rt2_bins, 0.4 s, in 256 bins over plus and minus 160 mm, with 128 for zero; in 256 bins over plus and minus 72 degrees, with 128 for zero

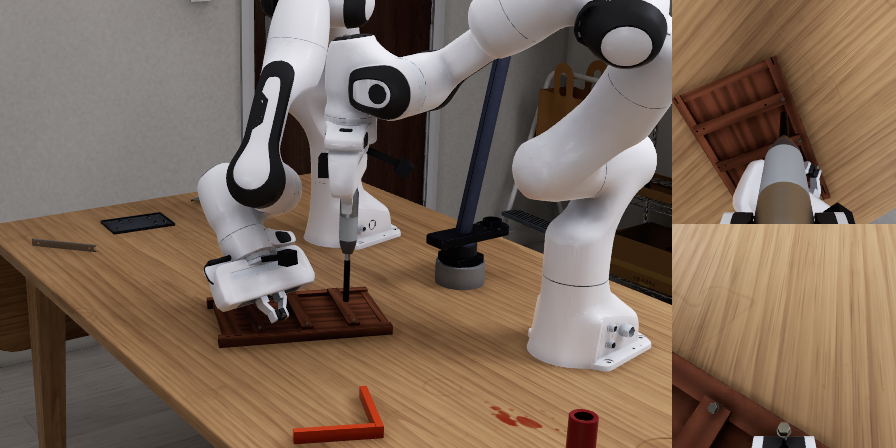R 462 52 50, -8 66 -75, 99 13 1, 2. L 346 96 246, 0 0 -100, 68 73 -1, 32. Camera 1359 1529 774, -54 -78 -31, -83 56 2

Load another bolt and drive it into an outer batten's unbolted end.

0 157 96 150 150 130 124 255 175 100 150 128 129 148 254
